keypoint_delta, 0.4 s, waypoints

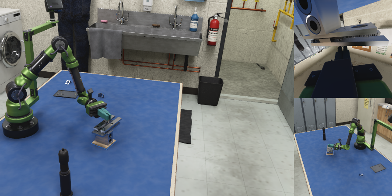R -146 696 1251, 67 4 -74, 74 0 67, 5. Camera 832, 3 42 91, 100 -6 0

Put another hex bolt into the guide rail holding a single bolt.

R496501487503502503496502496
